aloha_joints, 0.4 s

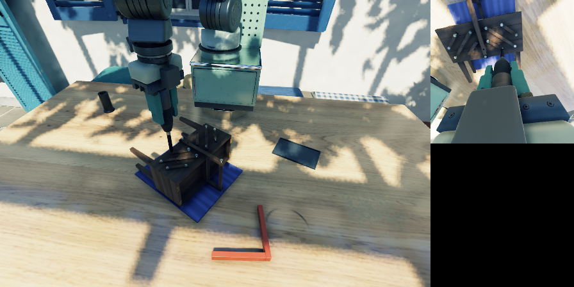R joints 21 29 15 110 -11 42 -61, 442 -103 245, 1 0 -100, 87 -49 0, 32. Camera 816 61 502, -74 -9 -66, -14 99 1
[0.374, 0.502, 0.268, 1.927, -0.188, 0.735, -1.057, 0.34]

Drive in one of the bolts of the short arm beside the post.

[0.368, 0.512, 0.261, 1.932, -0.197, 0.723, -1.049, 0.24]
